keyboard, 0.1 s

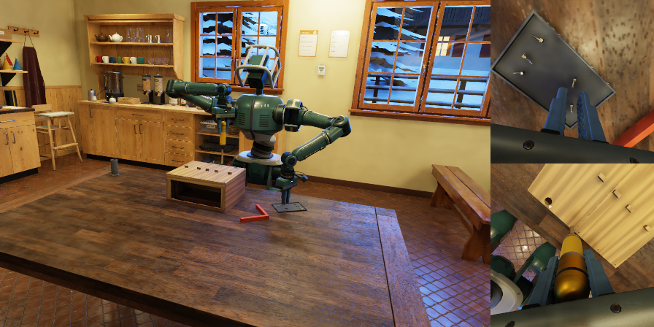R -102 279 1597, 0 100 0, -82 0 -58, 31. L 219 570 1402, 0 100 0, -70 0 -71, 14. Base. Camera 1369, 1 27 96, 100 -5 0

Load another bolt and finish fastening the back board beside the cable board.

R> f1 x31 L> f2 x4
